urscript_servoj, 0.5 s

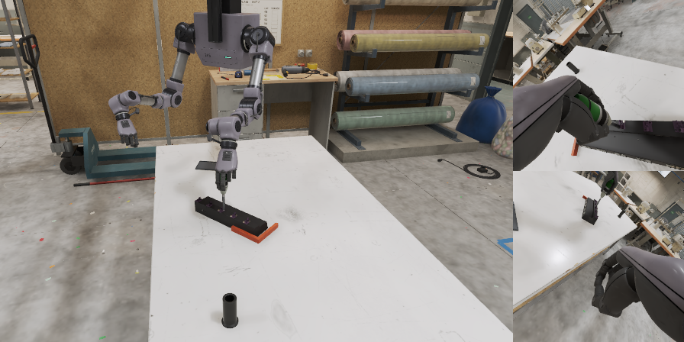R joints 13 8 95 40 -88 -55, 499 -230 143, -1 0 -100, 50 87 -1, 0, tips 16 41 108, 21 50 109, 5 44 70, -11 41 62, -27 38 56. L joints 31 8 67 -3 -67 21, 633 372 170, -7 -4 -100, -92 -38 8, 28, tips 14 -25 124, 22 -68 125, 5 -68 125, -12 -43 56, -28 -40 51. Torso joints 563. Base. Camera 1629 1040 831, -79 -42 -45, -47 88 2
servoj([0.2326, 0.1473, 1.6573, 0.6934, -1.5352, -0.9577]) # right
rq_move(255) # right
set_thumb([0.016, 0.041, 0.108]) # right
set_index([0.021, 0.050, 0.109]) # right
set_middle([0.005, 0.044, 0.070]) # right
set_ring([-0.011, 0.041, 0.062]) # right
set_little([-0.027, 0.038, 0.056]) # right
servoj([0.5398, 0.1437, 1.1677, -0.0553, -1.1728, 0.3603]) # left
rq_move(182) # left
set_thumb([0.014, -0.025, 0.124]) # left
set_index([0.022, -0.068, 0.125]) # left
set_middle([0.005, -0.068, 0.125]) # left
set_ring([-0.012, -0.043, 0.056]) # left
set_little([-0.028, -0.040, 0.051]) # left
set_torso([0.563])
set_base([0.000, 0.000, 0.0000])

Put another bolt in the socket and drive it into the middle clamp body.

rq_move(254) # right
set_index([0.021, 0.049, 0.109]) # right
set_middle([0.005, 0.044, 0.069]) # right
set_ring([-0.012, 0.041, 0.061]) # right
servoj([0.5405, 0.1441, 1.1691, -0.0541, -1.1738, 0.3603]) # left
rq_move(222) # left
set_thumb([0.019, -0.056, 0.114]) # left
set_index([0.021, -0.050, 0.119]) # left
set_middle([0.004, -0.050, 0.117]) # left
set_ring([-0.012, -0.042, 0.056]) # left
set_little([-0.027, -0.040, 0.051]) # left
set_base([0.000, 0.000, 0.0004])
